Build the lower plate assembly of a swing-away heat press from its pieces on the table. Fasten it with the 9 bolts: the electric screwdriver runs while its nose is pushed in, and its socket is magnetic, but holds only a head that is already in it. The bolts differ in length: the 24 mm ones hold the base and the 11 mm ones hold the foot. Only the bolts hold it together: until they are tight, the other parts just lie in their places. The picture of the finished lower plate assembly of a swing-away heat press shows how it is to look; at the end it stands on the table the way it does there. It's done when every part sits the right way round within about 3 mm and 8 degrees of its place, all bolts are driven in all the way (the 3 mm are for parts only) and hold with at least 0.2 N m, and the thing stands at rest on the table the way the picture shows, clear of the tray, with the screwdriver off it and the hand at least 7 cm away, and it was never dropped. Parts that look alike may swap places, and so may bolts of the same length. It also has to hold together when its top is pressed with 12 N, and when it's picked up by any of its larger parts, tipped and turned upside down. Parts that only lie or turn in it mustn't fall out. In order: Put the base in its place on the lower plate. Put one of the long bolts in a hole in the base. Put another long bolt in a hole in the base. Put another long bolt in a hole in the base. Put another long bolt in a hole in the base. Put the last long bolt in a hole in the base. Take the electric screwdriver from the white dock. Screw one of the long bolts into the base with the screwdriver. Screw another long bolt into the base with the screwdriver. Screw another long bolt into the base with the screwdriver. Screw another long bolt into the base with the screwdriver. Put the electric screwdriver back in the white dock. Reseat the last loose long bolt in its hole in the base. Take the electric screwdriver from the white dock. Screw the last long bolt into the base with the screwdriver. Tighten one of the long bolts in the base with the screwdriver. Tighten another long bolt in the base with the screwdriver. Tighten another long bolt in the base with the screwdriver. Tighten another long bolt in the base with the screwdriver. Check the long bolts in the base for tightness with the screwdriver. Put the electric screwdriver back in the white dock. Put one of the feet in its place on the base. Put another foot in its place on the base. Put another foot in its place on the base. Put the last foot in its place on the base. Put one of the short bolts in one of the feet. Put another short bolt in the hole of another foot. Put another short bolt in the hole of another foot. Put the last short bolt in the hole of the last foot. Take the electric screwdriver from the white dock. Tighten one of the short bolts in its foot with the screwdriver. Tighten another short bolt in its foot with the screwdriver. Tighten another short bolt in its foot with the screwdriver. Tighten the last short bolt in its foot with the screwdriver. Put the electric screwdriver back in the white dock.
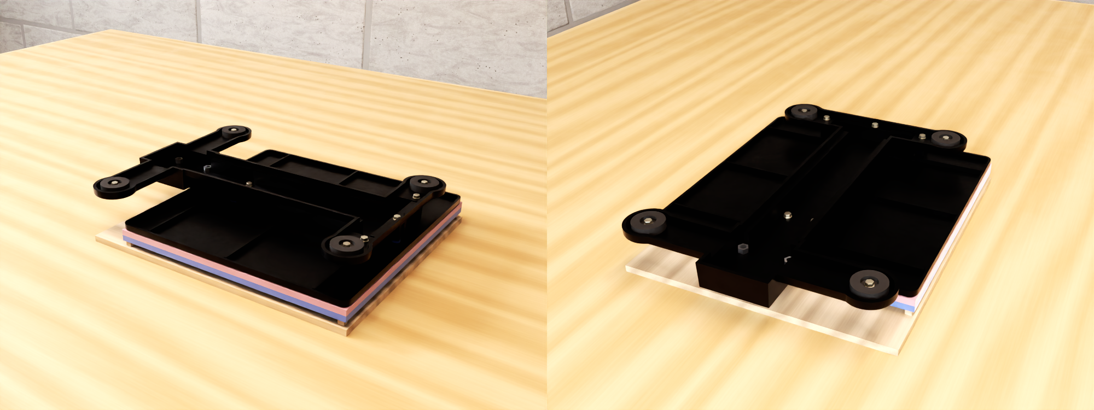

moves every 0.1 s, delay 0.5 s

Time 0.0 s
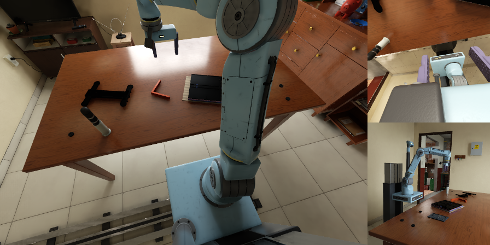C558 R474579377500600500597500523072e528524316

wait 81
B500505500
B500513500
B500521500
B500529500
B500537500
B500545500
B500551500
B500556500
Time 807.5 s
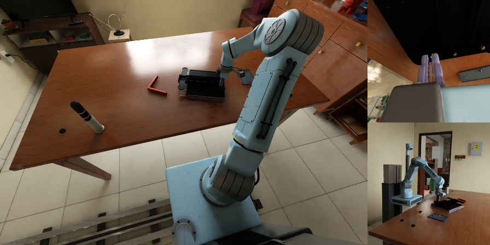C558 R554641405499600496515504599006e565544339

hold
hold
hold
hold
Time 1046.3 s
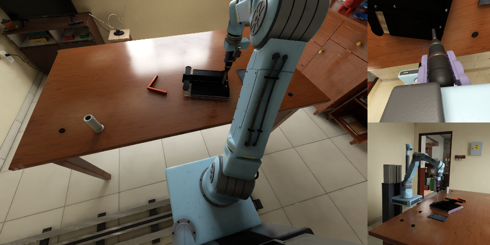C558 R553603404500600501597500523033e547529325

hold
hold
hold
hold
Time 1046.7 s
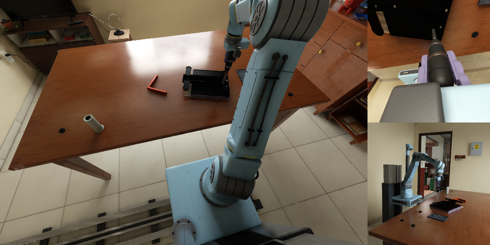C558 R553603404500600501597500523033e547529325

hold
hold
hold
hold
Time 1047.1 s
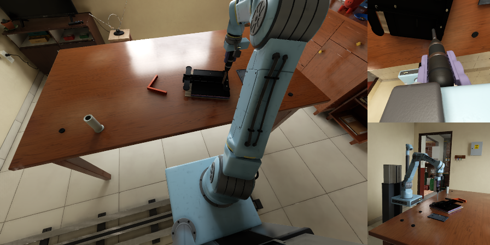C558 R553603404500600501597500523033e547529325

hold
hold
hold
hold
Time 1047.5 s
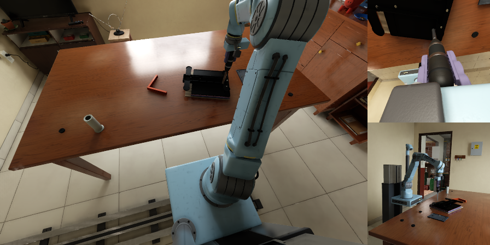C558 R553603404500600501597500523033e547529325

hold
hold
hold
hold
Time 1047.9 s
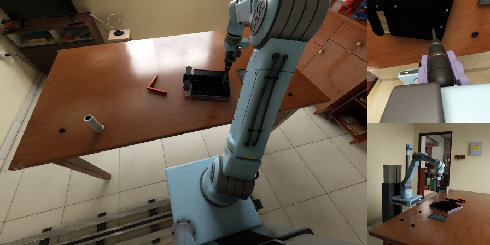C558 R553603404500600501597500523033e547529325

hold
hold
hold
hold
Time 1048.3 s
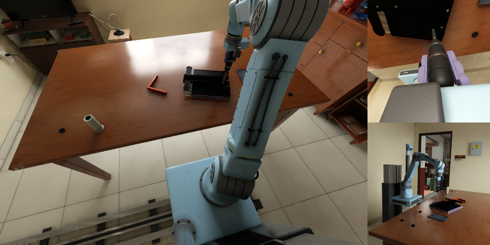C558 R553603404500600501597500523033e547529325

hold
hold
hold
hold
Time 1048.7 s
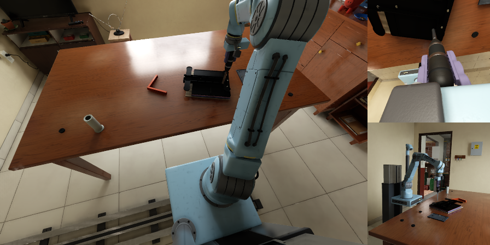C558 R553603404500600501597500523033e547529325

hold
hold
hold
hold
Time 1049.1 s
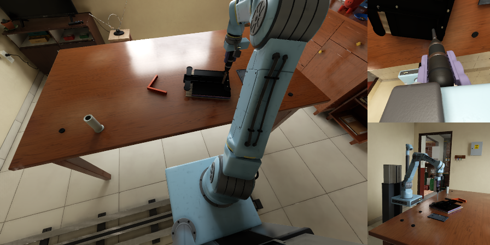C558 R553603404500600501597500523033e547529325

hold
hold
R499499500
R495498503
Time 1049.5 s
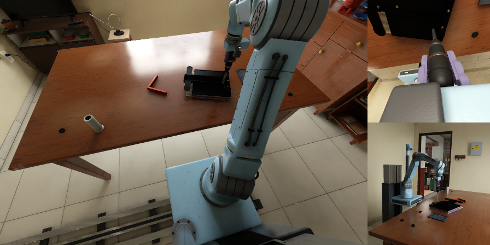C558 R553603404500600501597500523033e547529325

R490498507
R481499513
R472499520
R464499525
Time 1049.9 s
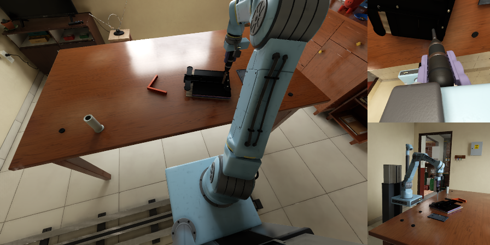C558 R553603404500600501597500523033e547529325

R460499527
R459499527
R462500525
R471504520
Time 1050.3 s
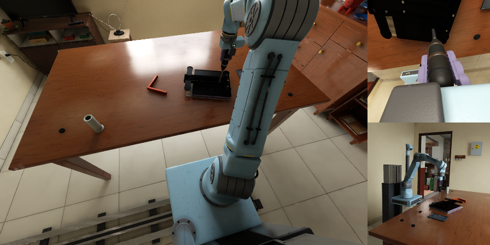C558 R545603409500600500597500523033e544532330

R482508513
R492509506
R497508501
R500505499
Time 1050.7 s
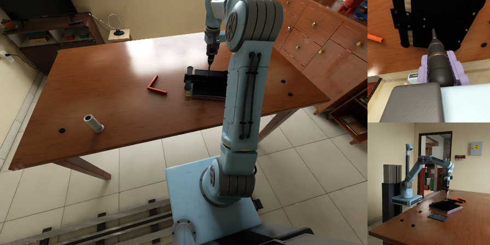C558 R526603422500600500597500523033e536539340

hold
hold
R500499500
hold
